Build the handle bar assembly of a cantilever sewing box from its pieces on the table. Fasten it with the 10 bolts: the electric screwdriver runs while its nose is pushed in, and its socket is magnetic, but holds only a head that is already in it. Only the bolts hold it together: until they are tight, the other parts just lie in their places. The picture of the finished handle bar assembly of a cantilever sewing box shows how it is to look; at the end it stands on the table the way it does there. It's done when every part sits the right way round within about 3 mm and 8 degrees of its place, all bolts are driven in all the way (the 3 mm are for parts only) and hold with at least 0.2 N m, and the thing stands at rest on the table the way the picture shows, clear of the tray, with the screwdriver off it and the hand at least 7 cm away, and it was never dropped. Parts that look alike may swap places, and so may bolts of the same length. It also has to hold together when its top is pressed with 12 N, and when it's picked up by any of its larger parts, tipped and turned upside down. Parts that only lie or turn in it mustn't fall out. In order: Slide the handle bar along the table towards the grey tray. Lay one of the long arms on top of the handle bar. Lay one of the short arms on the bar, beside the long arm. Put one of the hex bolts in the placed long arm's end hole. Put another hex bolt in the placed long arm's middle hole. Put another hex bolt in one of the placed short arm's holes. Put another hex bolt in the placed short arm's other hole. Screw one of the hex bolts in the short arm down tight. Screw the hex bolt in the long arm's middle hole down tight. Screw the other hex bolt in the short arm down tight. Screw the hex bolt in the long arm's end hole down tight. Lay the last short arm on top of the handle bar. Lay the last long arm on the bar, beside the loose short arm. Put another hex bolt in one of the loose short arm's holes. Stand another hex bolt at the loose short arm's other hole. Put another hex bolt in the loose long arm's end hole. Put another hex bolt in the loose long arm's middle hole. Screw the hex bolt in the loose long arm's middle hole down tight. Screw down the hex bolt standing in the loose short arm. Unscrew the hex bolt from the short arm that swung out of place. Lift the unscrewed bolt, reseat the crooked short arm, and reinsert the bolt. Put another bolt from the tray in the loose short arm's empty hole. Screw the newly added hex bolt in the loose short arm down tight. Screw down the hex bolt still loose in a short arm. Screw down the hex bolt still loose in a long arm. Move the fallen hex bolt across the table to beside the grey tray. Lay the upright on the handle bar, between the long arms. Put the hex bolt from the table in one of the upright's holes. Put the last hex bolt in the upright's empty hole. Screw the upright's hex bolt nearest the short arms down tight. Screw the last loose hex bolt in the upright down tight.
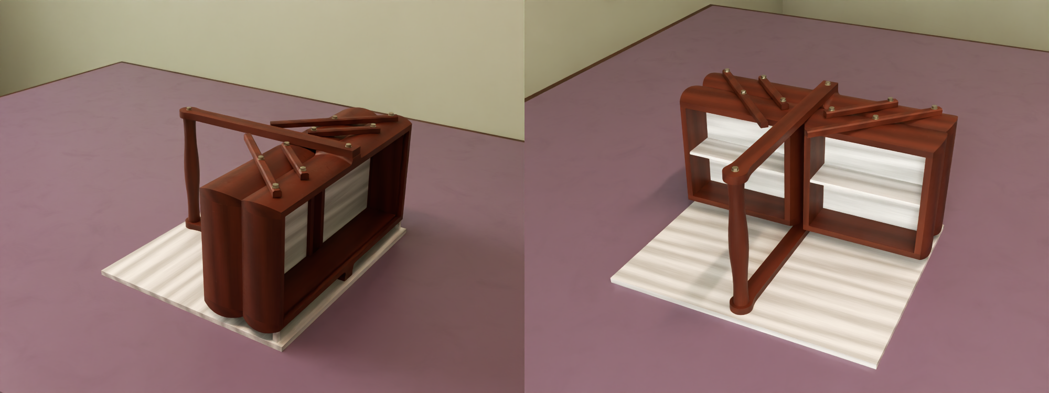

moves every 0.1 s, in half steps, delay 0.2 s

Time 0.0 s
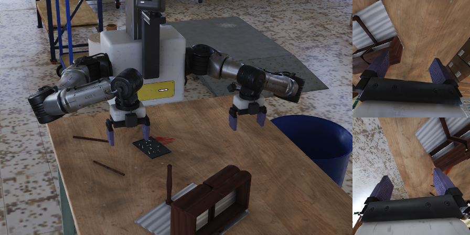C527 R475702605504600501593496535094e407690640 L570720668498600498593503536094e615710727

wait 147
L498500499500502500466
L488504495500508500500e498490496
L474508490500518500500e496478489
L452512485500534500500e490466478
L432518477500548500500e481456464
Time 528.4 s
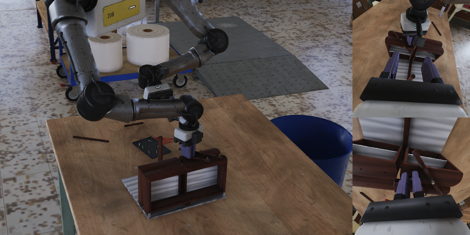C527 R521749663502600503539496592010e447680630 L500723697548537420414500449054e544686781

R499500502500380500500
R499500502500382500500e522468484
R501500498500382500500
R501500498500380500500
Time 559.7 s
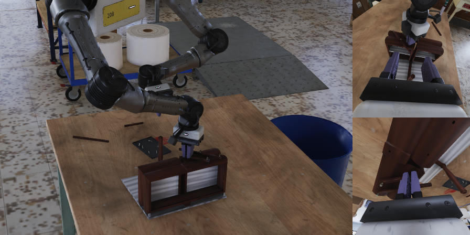C527 R519749664498600503424497565005e454668624 L500723697548537420414500449054e544686781

R500502500502618501500e482528511
R500502500500620500500
R500502500500620500500
R499502502500620500500
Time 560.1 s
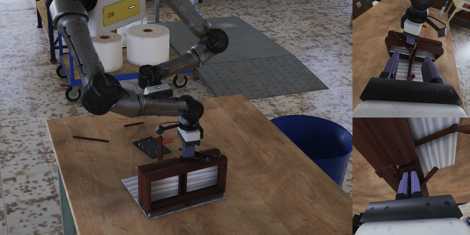C527 R520749664500600504491496600005e450675627 L500723697547537420414500449054e544686781

R499502502500620500500e483530520
R500502503500620500500
R500502500500620500500
R500502500500620500500e482532524
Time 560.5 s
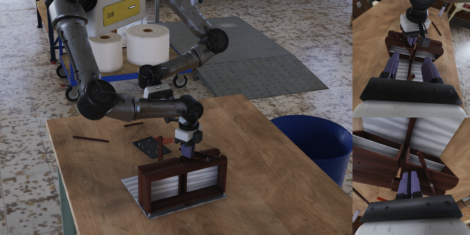C527 R521749662503600502573496569005e446682631 L500723697548537420414500449054e544686781

R500502500500618500500
R500502500500618500500
R500502500498620499500e484532534
R500502500498620499500
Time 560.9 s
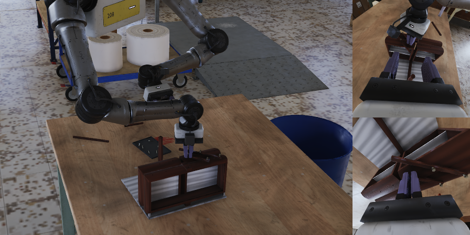C527 R520749660503600499597496476005e442689637 L500723697548537420414500449054e544686781

R500502500500620500500
R499502502500574500515
R499500502500480500505
R500500500500408500500
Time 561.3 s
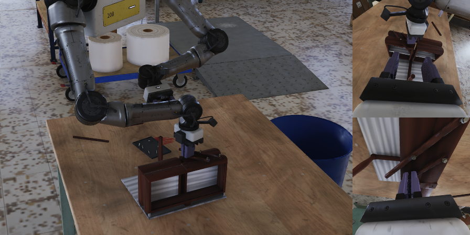C527 R519749660502600497561496421005e439695645 L500723697548537420414500449054e544686781

R502500501500382500500
R502500501500378500500
R500498500500380500500
R500498500500382500500e518464465
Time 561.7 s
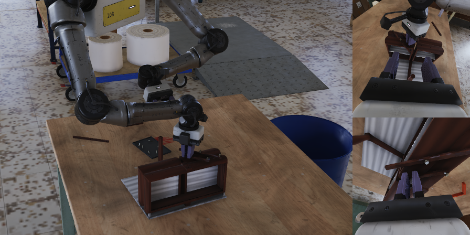C527 R521749661504600499600496498010e442690638 L500723697548537420414500449054e544686781

R501500498500382500500
R501500498502380501500
R500500500502380501500
R500500500500380500500e518464476
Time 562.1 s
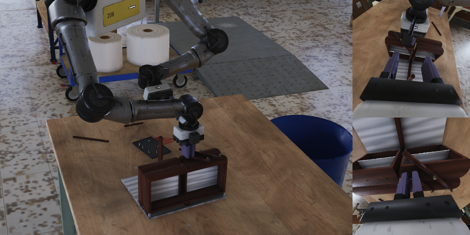C527 R521749663503600503564496577010e445683632 L500723697548537420414500449054e544686781

R500500500500382500500
R500500500500382500500
R500500500500380500500
R500500500500380500500e522466484
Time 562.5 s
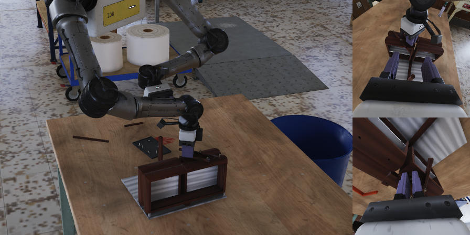C527 R520749664500600504480496598010e449676628 L500723697548537420414500449054e544686781

R501500498500382500500
R500500497500382500500
R499500502500382500500
R499500502499380502500
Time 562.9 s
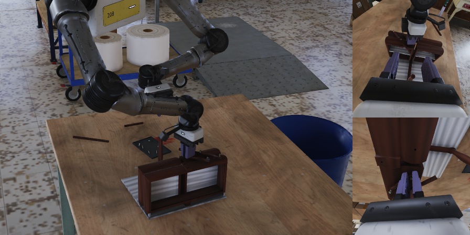C527 R518749664498600503416497555009e454669625 L500723697548537420414500449054e544686781

R500498500499380502500e524468491
R500498500500382500500
R500500500500382500500
R500500500500380500500
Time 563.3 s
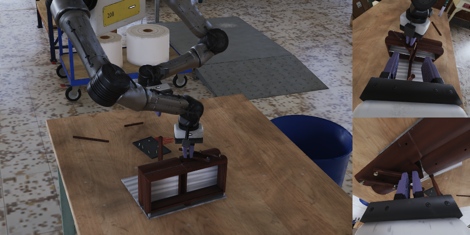C527 R517749662497600499409497459010e458663623 L500723697547537420414500449054e544686781

R500500500502380501500e523470499
R500500500502380501500
R502500501500382500500
R502500501500382500490
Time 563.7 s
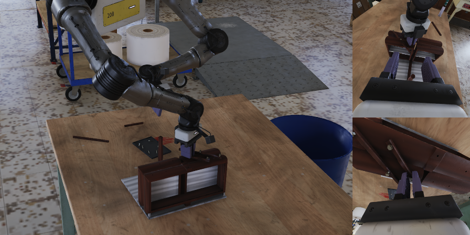C527 R518749661498600497476496403010e463657623 L500723697548537420414500449054e544686781

R502500501500380500500e523472501
R501500498500402500500
R500500500500450500500
hold
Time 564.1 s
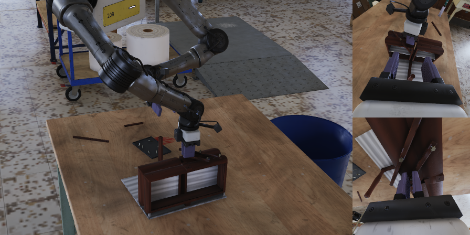C527 R519749660502600496550496413006e467652623 L500723697547537420414500449054e544686781

hold
hold
hold
hold
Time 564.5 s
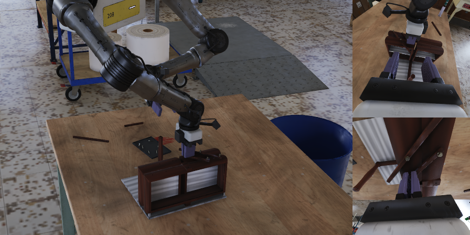C527 R519749660502600496551496414005e467651623 L500723697548537420414500449054e544686781

hold
hold
hold
hold
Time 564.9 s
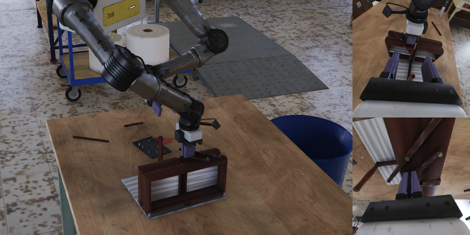C527 R519749660502600496551496414005e467651623 L500723697548537420414500449054e544686781

hold
hold
hold
hold
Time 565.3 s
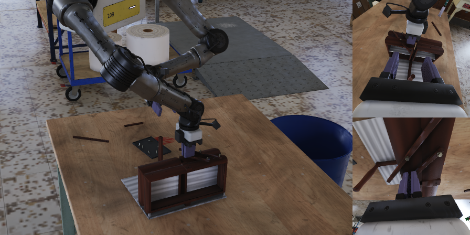C527 R519749660502600496551496414005e467651623 L500723697548537420414500449054e544686781

hold
hold
hold
hold
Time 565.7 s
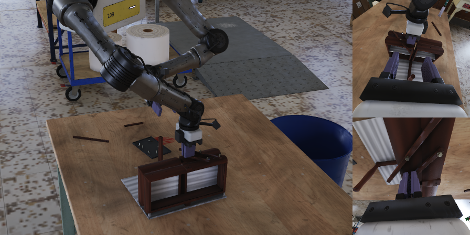C527 R519749660502600496551496414005e467651623 L500723697548537420414500449054e544686781

hold
hold
hold
hold
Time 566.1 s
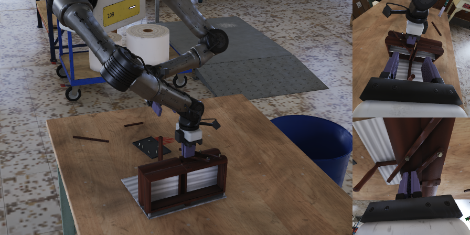C527 R519749660502600496551496414005e467651623 L500723697548537420414500449054e544686781

hold
hold
hold
hold
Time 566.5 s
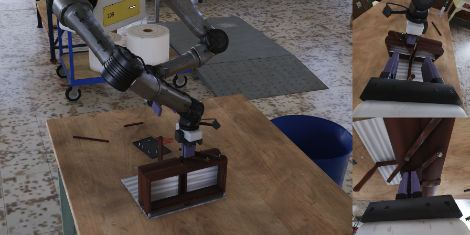C527 R519749660502600496551496414005e467651623 L500723697548537420414500449054e544686781

hold
hold
hold
hold
